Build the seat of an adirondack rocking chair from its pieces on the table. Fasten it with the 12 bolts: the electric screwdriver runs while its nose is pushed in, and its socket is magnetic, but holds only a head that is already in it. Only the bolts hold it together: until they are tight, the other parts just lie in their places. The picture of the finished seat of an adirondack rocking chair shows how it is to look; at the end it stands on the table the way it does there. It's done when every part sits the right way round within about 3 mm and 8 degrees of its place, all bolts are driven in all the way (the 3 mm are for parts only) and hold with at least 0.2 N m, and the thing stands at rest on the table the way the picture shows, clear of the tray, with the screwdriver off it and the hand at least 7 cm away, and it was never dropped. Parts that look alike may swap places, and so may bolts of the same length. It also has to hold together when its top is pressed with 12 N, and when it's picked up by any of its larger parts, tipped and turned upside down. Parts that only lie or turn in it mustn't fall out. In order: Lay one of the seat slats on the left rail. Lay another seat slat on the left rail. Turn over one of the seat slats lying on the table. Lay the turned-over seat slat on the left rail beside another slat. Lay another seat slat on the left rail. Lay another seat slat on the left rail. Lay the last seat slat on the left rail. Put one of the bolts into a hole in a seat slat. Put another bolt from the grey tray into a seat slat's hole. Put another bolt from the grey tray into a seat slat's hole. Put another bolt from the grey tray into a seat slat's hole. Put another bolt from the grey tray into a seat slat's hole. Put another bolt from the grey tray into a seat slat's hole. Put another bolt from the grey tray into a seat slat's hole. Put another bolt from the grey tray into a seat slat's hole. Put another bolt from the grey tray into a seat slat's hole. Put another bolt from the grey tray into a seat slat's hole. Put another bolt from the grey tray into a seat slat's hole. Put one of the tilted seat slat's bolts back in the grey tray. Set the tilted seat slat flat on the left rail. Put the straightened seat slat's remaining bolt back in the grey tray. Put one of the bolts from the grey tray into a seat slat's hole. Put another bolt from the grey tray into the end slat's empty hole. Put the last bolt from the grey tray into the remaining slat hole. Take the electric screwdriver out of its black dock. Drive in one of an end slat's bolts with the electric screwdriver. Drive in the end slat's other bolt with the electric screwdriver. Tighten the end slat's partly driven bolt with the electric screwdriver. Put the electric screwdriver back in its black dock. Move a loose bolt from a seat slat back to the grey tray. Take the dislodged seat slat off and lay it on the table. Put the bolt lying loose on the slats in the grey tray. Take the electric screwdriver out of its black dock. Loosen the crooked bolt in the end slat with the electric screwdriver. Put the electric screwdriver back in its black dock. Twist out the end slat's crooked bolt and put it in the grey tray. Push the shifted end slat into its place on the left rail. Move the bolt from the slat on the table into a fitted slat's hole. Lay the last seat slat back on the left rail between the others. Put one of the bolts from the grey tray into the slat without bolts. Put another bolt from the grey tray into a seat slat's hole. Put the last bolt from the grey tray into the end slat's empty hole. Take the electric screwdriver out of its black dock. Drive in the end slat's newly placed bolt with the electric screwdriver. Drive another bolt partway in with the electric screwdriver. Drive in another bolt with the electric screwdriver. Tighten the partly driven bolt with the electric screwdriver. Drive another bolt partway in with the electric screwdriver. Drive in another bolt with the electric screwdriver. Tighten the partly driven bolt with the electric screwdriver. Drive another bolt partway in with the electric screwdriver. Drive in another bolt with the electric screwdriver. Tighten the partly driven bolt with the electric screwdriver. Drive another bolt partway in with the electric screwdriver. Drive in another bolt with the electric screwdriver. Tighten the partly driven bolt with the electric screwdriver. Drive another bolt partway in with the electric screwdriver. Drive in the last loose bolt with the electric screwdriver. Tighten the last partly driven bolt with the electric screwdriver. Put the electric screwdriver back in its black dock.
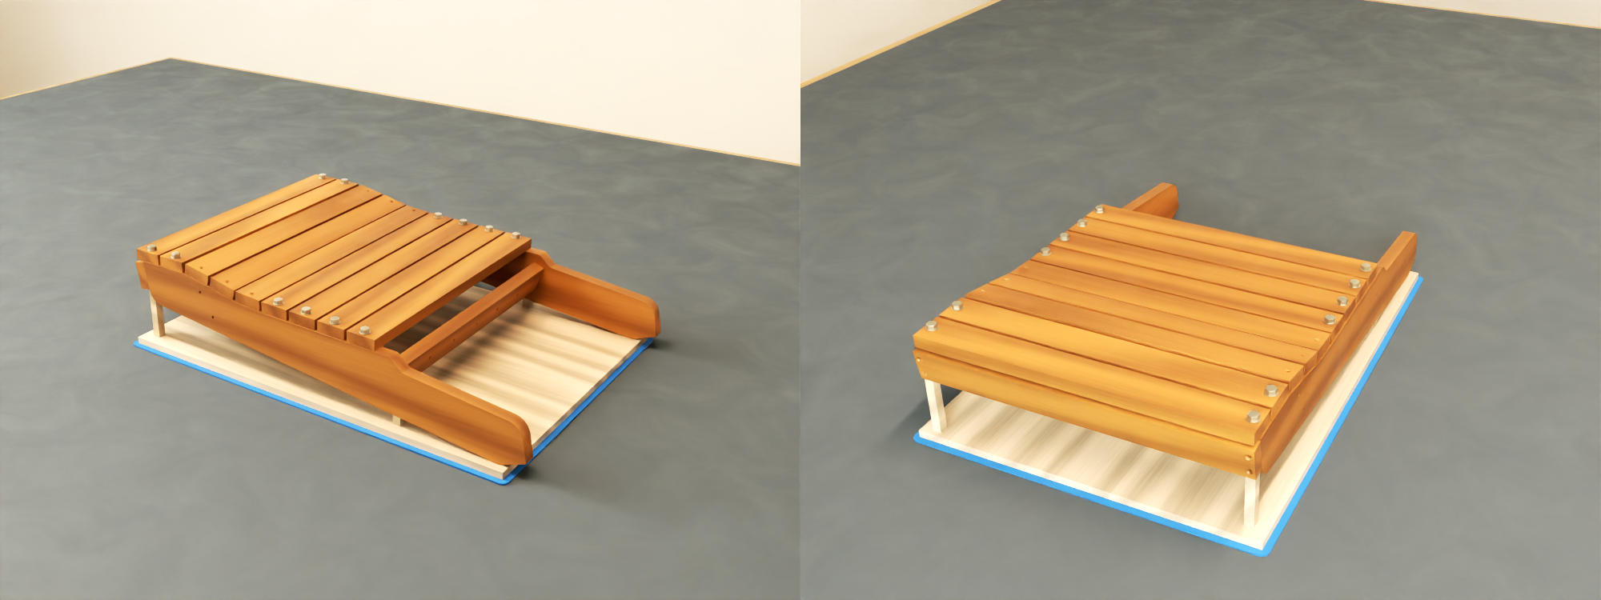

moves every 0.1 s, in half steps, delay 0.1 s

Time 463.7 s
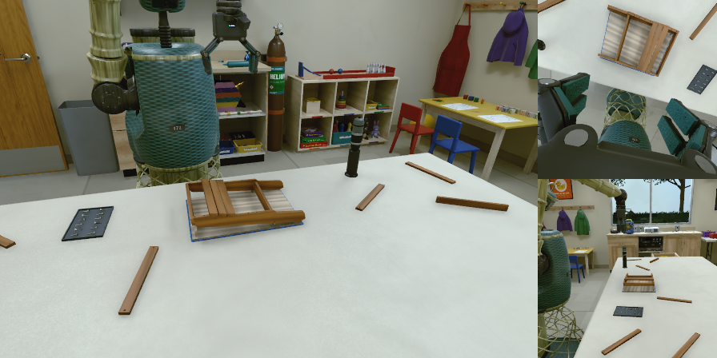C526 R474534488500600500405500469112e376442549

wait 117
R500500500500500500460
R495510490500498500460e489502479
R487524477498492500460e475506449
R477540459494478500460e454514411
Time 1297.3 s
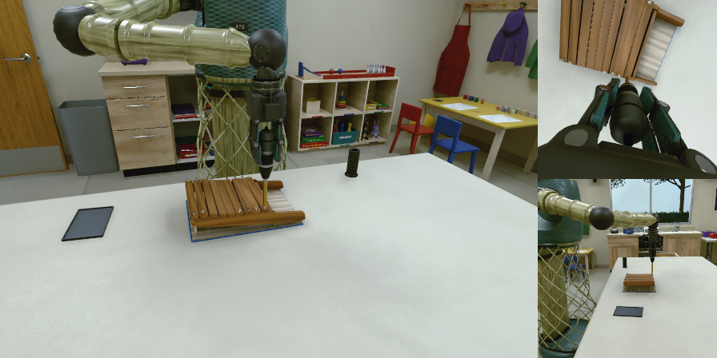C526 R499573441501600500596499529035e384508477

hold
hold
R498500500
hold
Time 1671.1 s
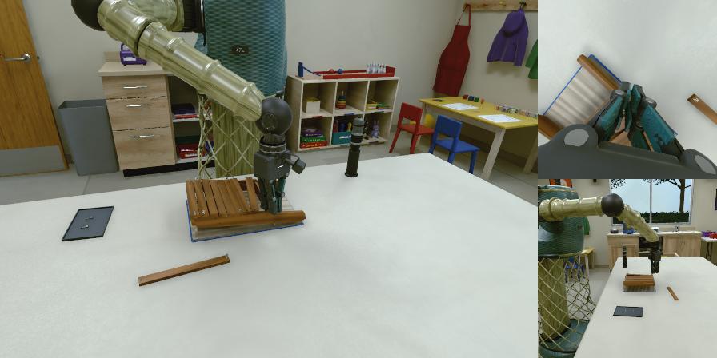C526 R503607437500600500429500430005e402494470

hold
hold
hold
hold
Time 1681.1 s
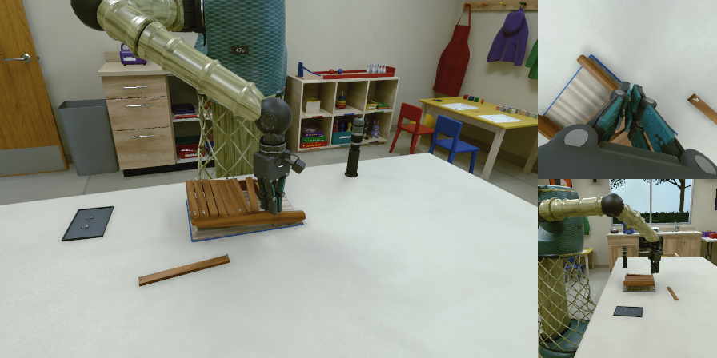C526 R503607437501600500428501430005e401493470

hold
hold
hold
hold
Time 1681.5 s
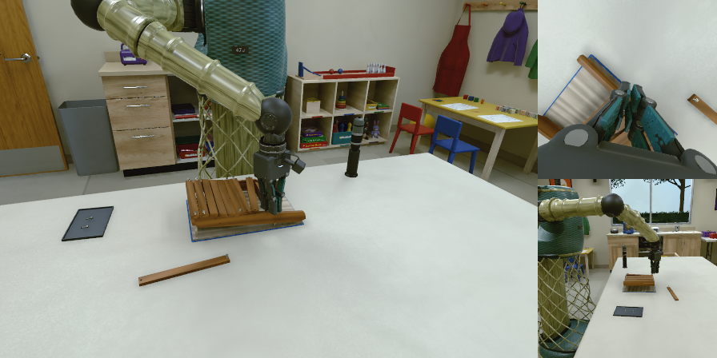C526 R503607437501600500428500430005e401493470

hold
hold
hold
hold
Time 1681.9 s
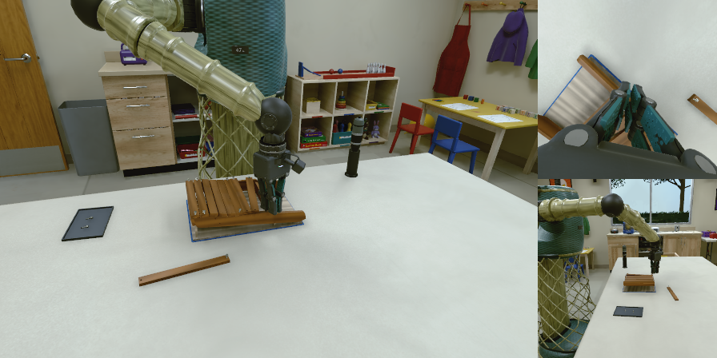C526 R503607437501600500428500430005e401493470

hold
hold
hold
hold
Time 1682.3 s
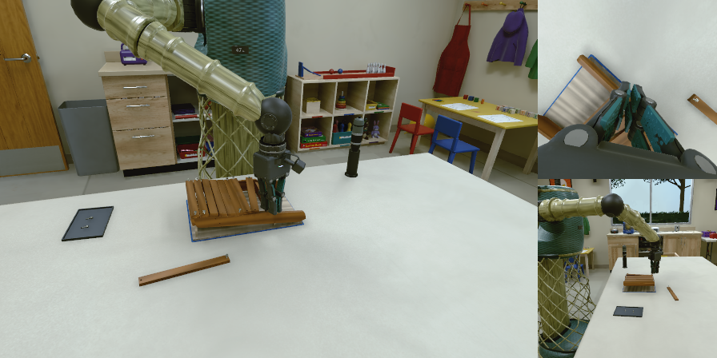C526 R503607437501600500428500430005e401493470

hold
hold
hold
hold
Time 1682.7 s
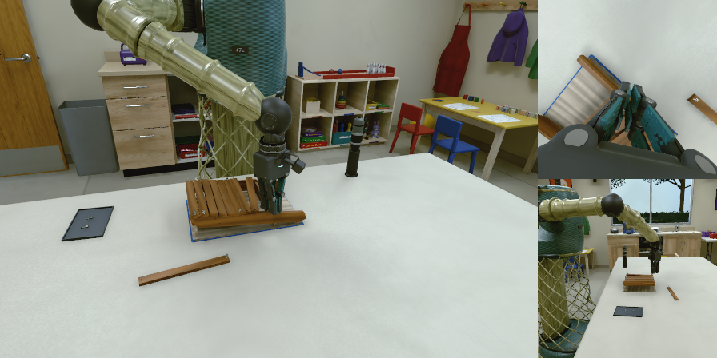C526 R503607437500600500428500430005e401493470

hold
hold
hold
hold
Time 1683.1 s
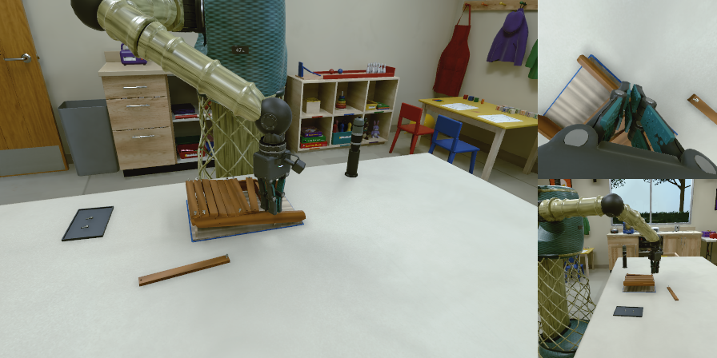C526 R503607437500600500428500430005e401493470

hold
hold
hold
hold
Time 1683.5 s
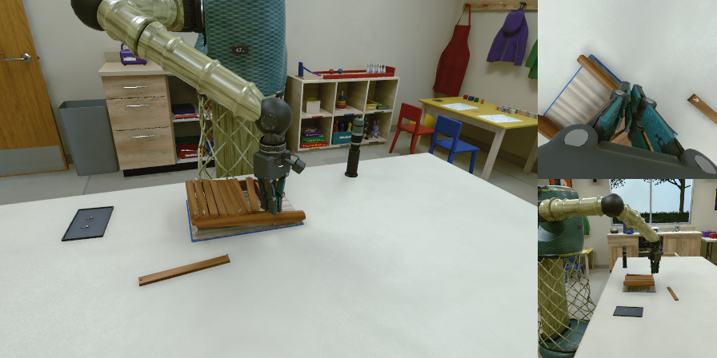C526 R503607437501600500428500430005e401493470

hold
hold
hold
hold
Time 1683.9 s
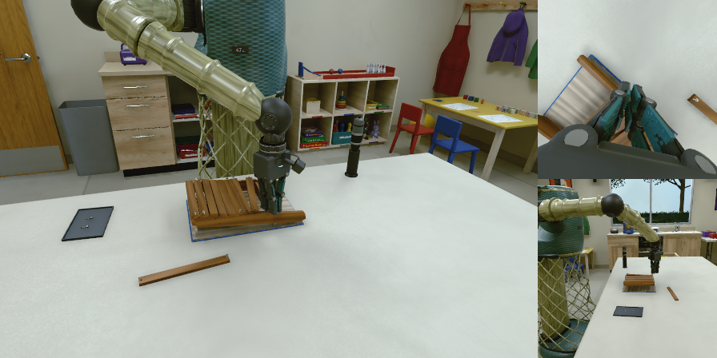C526 R503607437501600500428500430005e401493470

hold
hold
hold
hold
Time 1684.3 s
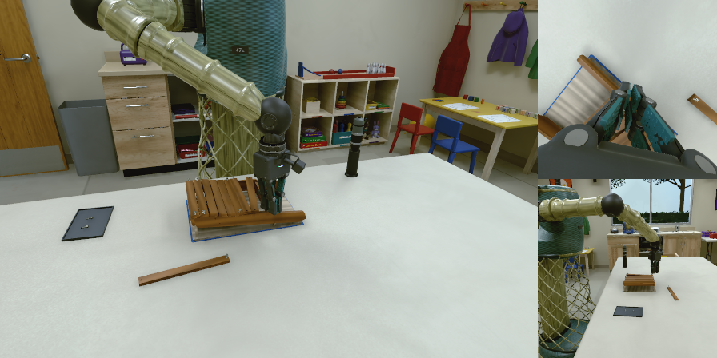C526 R503607437501600500428500430005e401493470

hold
hold
hold
hold
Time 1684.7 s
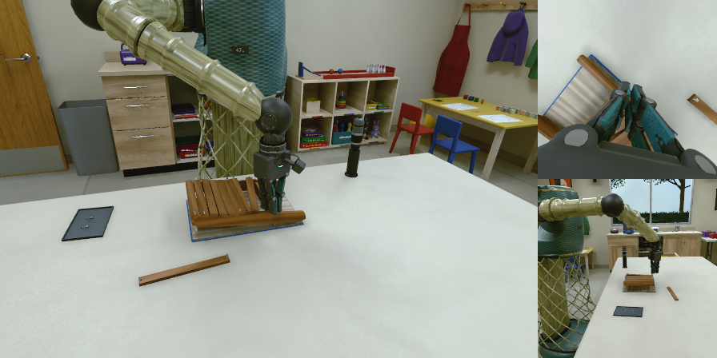C526 R503607437501600500428500430005e401493470

hold
hold
R502500500500500500514
R502500500500500500508
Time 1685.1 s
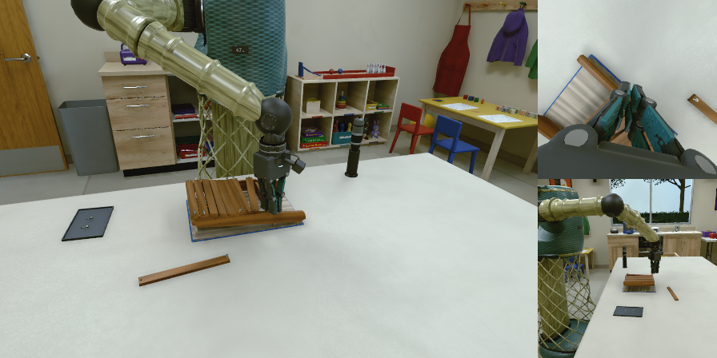C526 R503607437501600500428500430005e401493470

hold
hold
hold
hold
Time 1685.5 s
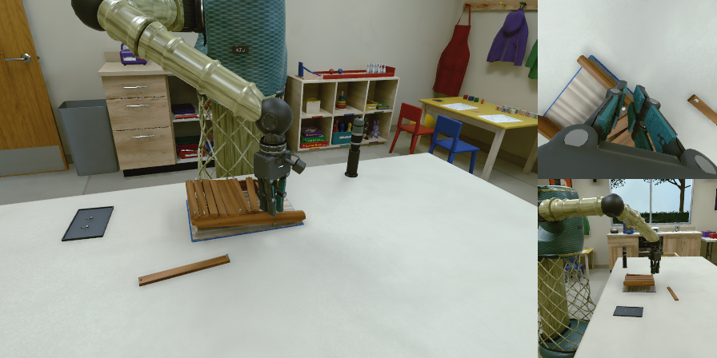C526 R503607437501600500428501430014e401494470

hold
hold
hold
hold
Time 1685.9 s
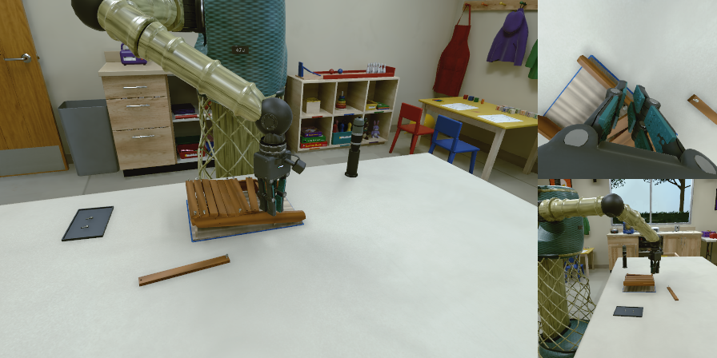C526 R503607437501600500428501430014e401494470

hold
hold
hold
hold
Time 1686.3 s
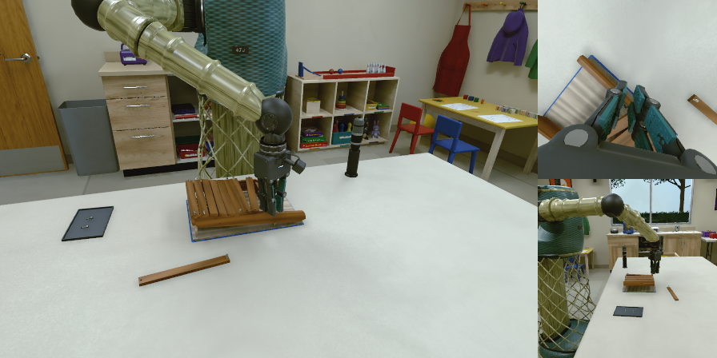C526 R503607437501600500428501430014e401494470

R500498502
R498496500500506500500
R494494496500542500500
R488494493500584502500
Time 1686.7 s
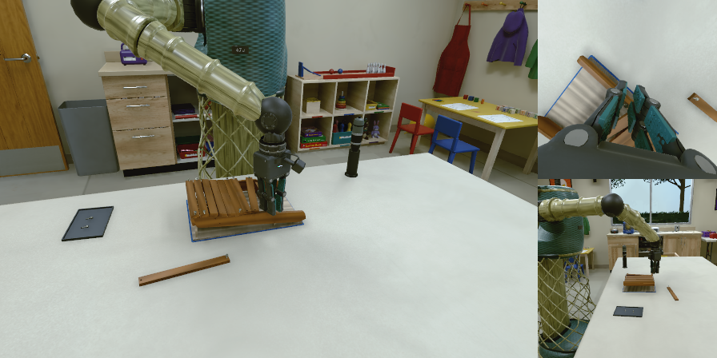C526 R503607437501600500425501434014e401493470

R484496493500602502500
R482496495500606500500
R482498499500604500500
R482498503500602500500
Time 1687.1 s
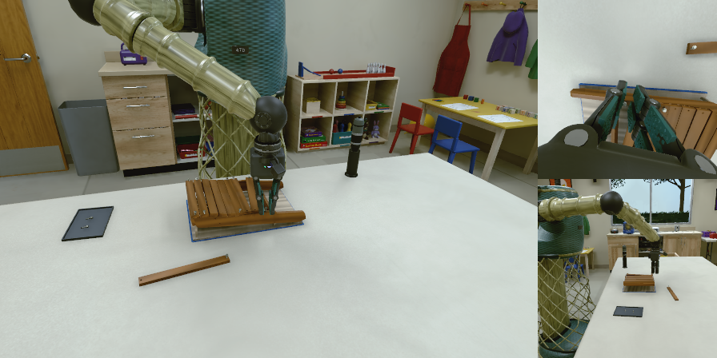C526 R500606435500600500400500493014e400491470

R482500507500600500500
R485500509500600500500
R489500513500600500500
R489498515500600502500
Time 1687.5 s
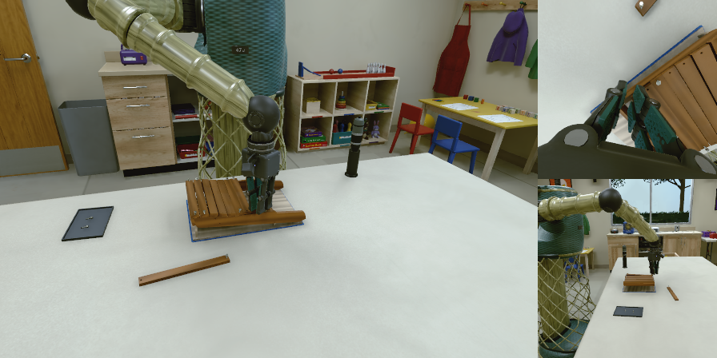C526 R496606437500600500423500564014e397488470

R493498516500600502500e512466501
R497500518500600500500e544426503
R499500518500600500500e550422505
R501496518500600500500
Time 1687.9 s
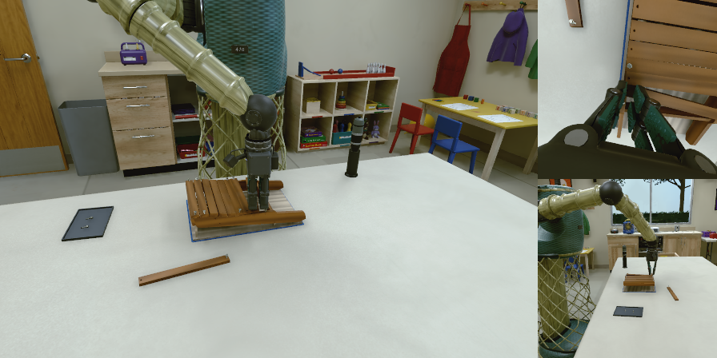C526 R494606440500600500497500600014e401479471

R503498518500600500500
R507500514500600500500
R511500513500600502500
R515498513500602502500e540472506
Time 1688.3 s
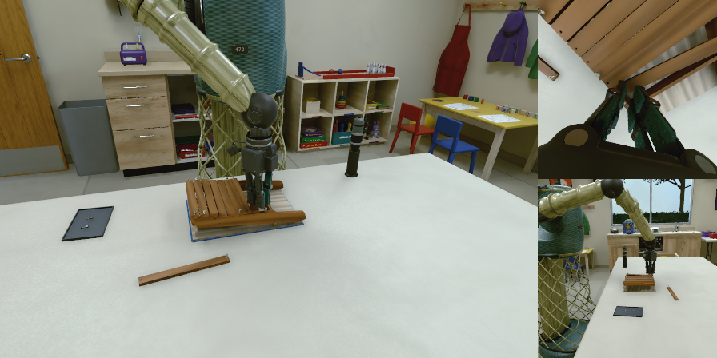C526 R495606443500600500558500581014e408470472

R517498511500602500500
R518498507500604500500
R518500503500604500500
R520498499500604500500e553470511
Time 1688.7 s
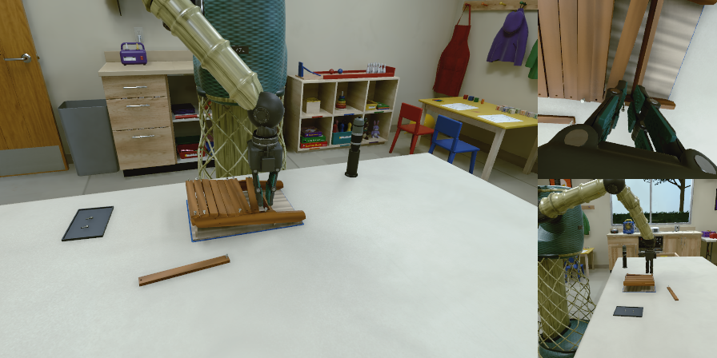C526 R498606446500600500598500518014e416465473

R518500497500604500500
R518498493500604500500
R515498489500606500500
R511500485500606502500
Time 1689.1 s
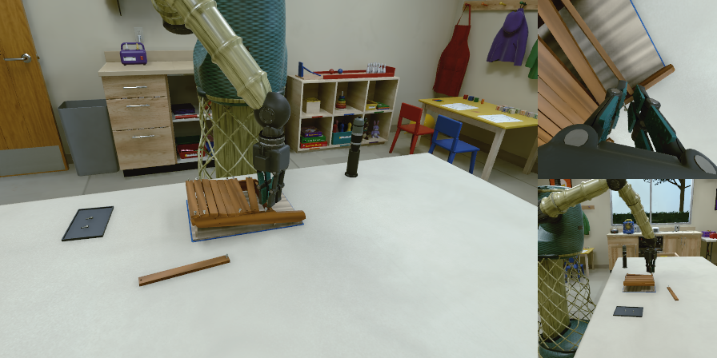C526 R502606445500600501583500444014e427459475

R509500487500590502500
R508502494498548500500
hold
R498506502500500500500
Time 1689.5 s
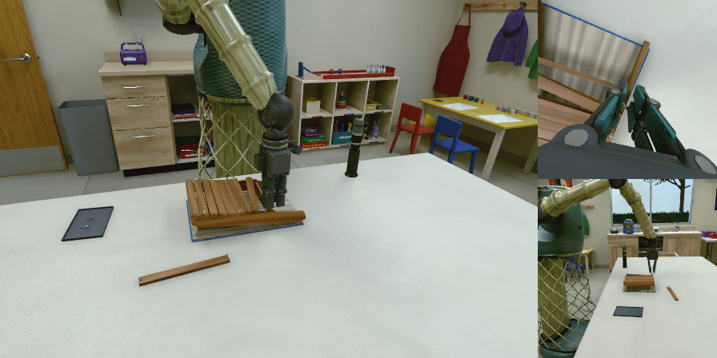C526 R504606442500600500535500406014e436456477

R500506500
R500506500
R500506502
R500506502
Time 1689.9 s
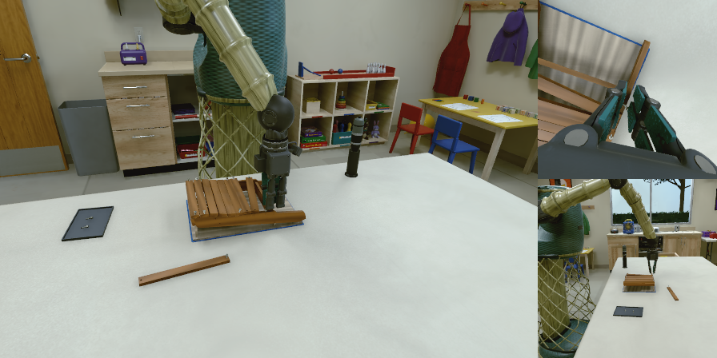C526 R504607442500600500535500406014e436456477

R498506502
R498506502
hold
hold
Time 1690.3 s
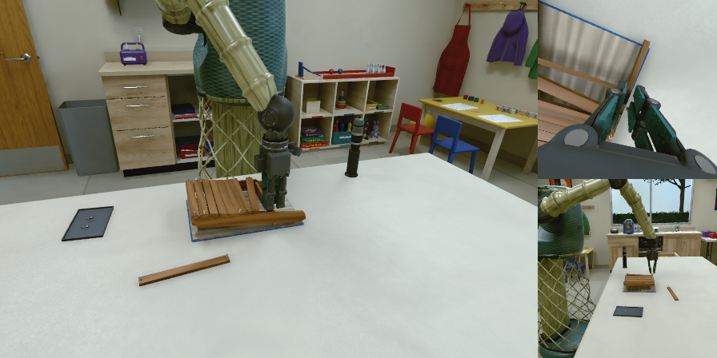C526 R504607442500600500535500406014e437456477

hold
hold
hold
hold
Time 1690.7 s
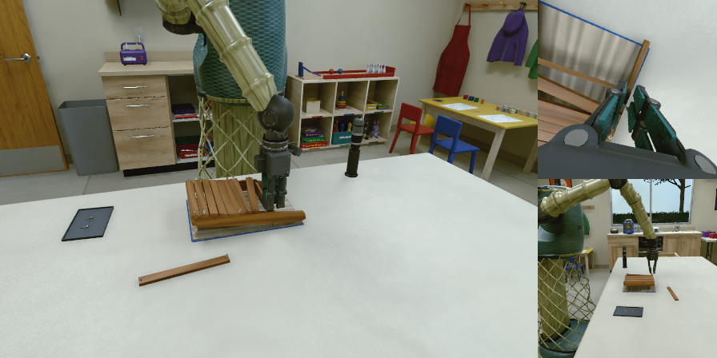C526 R504607442500600500535500406015e437456477

hold
hold
hold
hold
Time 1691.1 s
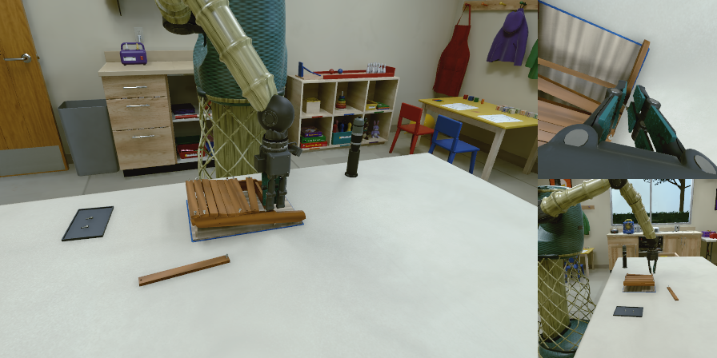C526 R504607442500600500535500406015e437456477

hold
hold
hold
hold
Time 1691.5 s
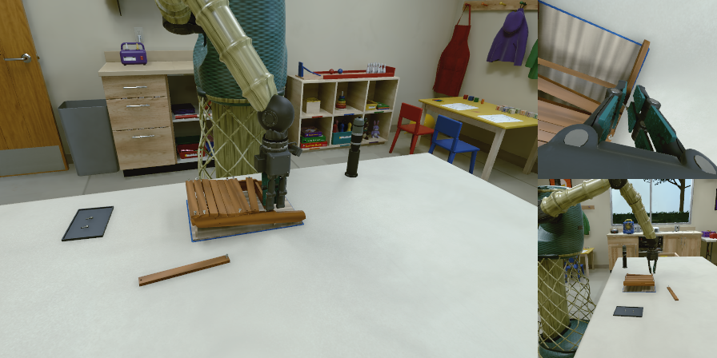C526 R504607442500600500535500406015e437456477

hold
hold
hold
hold
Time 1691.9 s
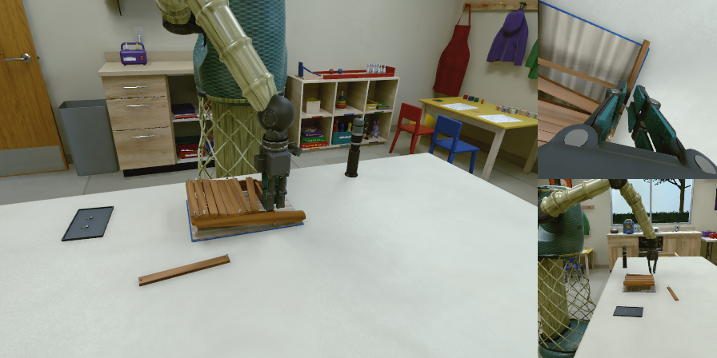C526 R504607442500600500535500406015e437456477

hold
hold
hold
hold
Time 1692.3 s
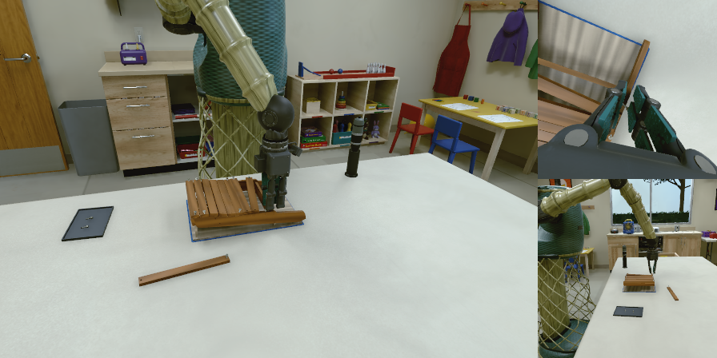C526 R504607442500600500535500406015e437456477

hold
hold
hold
hold
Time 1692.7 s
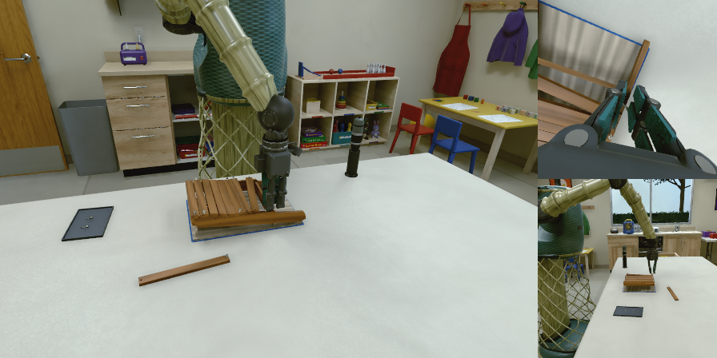C526 R504607442500600500535500406015e437456477

hold
hold
hold
hold
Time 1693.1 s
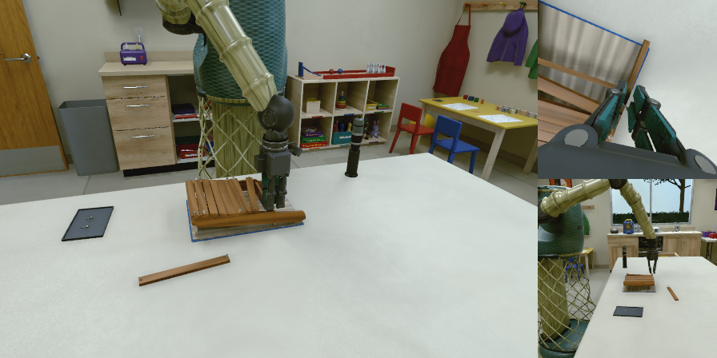C526 R504607442500600500535500406015e437456477

hold
hold
hold
hold
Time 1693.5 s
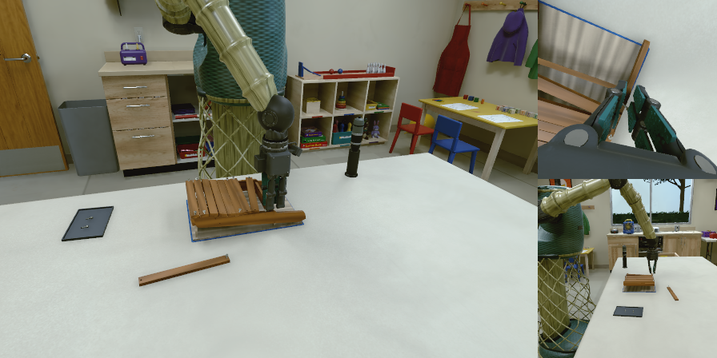C526 R504607442500600500535500406015e437456477

hold
hold
hold
hold
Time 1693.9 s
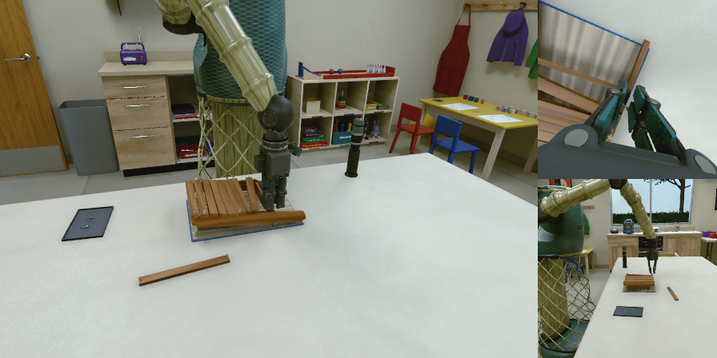C526 R504607442500600500535500406015e437456477

hold
hold
hold
hold
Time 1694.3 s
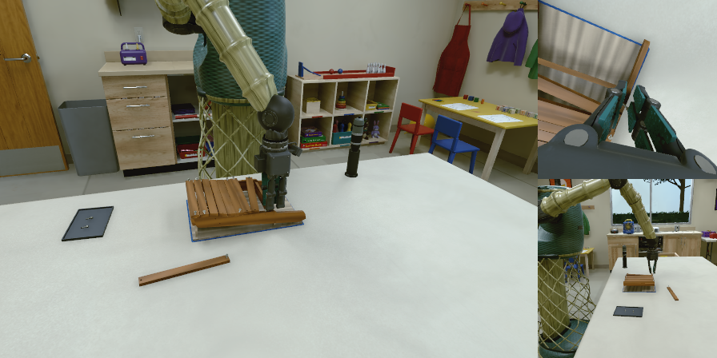C526 R504607442500600500535500406015e437456477

R498506502502500500485
hold
hold
hold
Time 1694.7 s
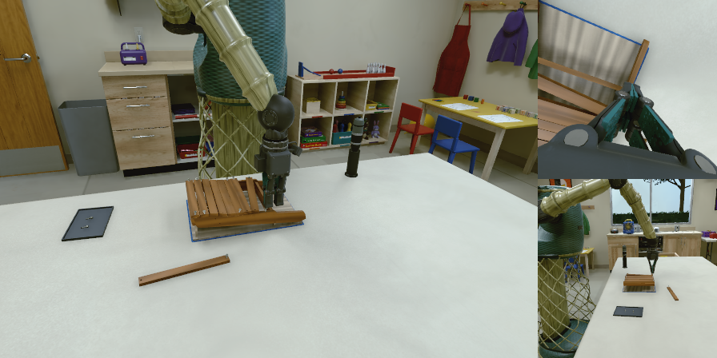C526 R504607442500600500535500406000e437456477

R500508504
hold
hold
hold
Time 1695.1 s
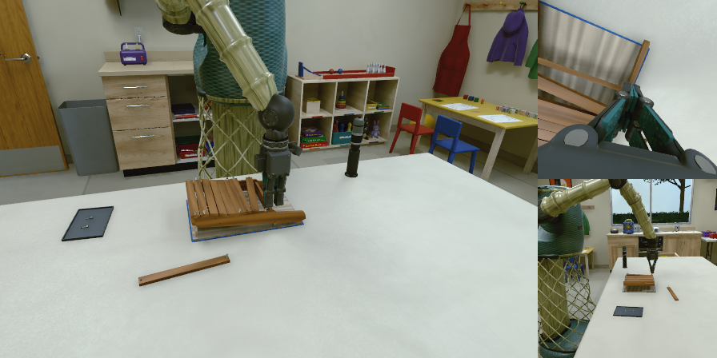C526 R504607442499600500535500406000e437456477

hold
hold
hold
hold
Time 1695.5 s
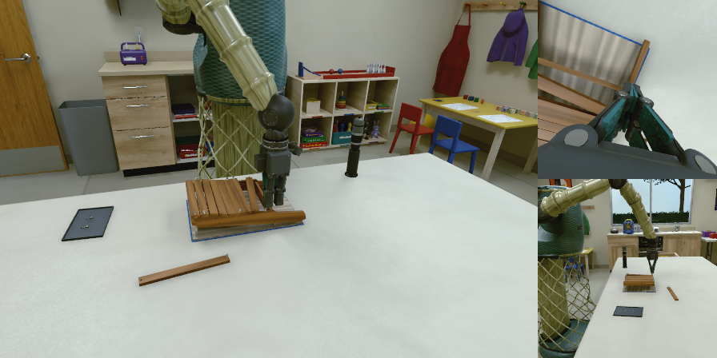C526 R504607442499600500535500406000e437456477

hold
hold
hold
hold
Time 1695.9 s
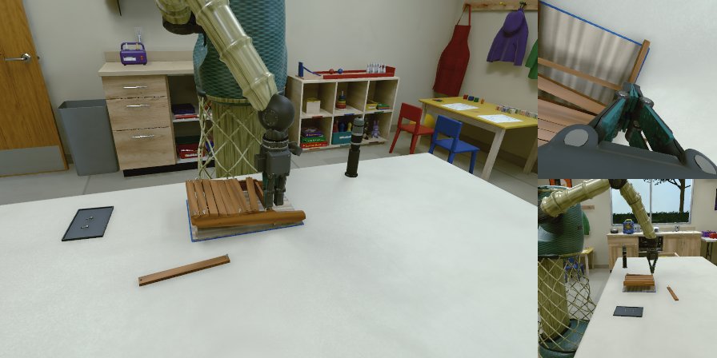C526 R504607442499600500535500406000e437456477

hold
hold
hold
hold
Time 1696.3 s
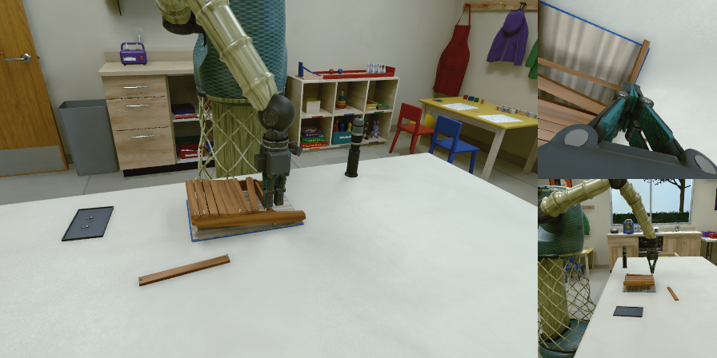C526 R504607442499600500535500406000e437456477

hold
hold
hold
hold
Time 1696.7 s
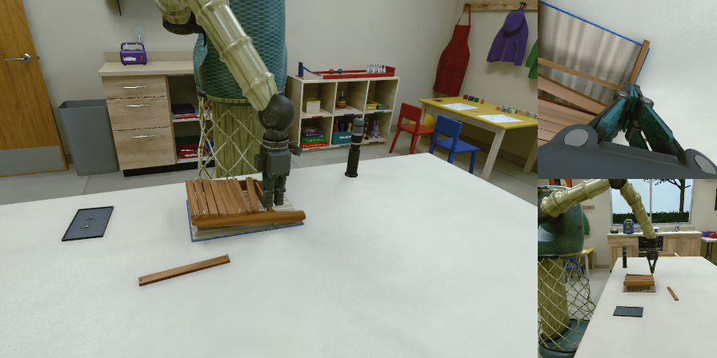C526 R504607442499600500535500406000e437456477

hold
hold
hold
hold
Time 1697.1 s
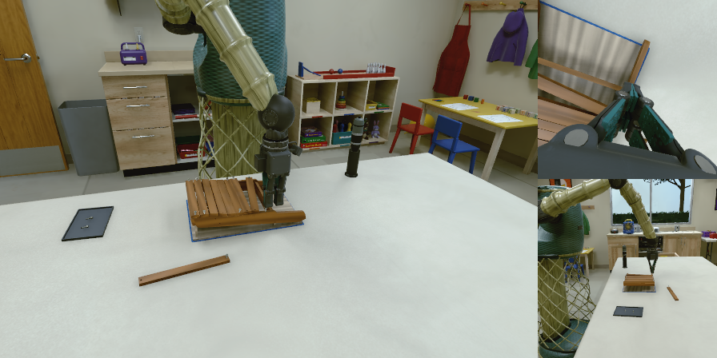C526 R504607442499600500535500406000e437456477

hold
hold
hold
hold
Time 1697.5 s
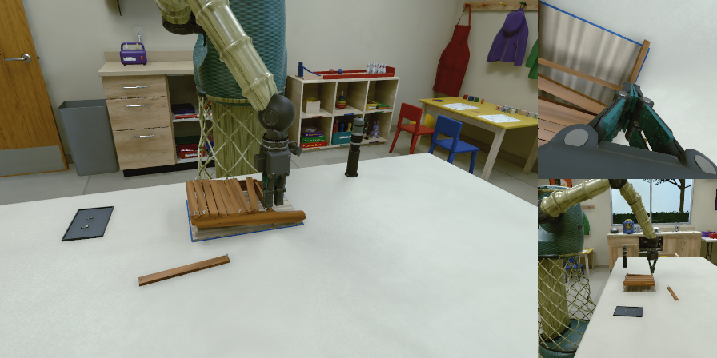C526 R504607442499600500535500406000e437456477

hold
hold
hold
hold
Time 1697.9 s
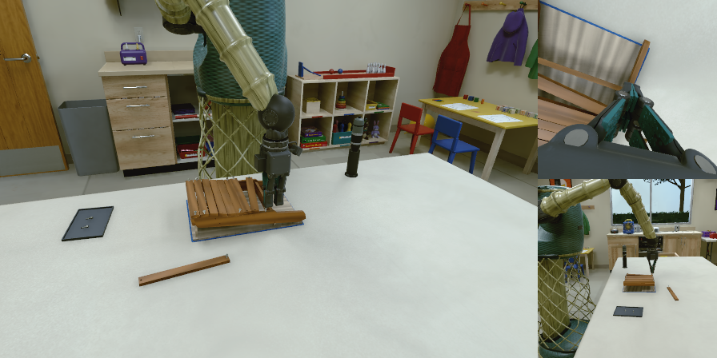C526 R504607442499600500535500406000e437456477

hold
hold
hold
hold
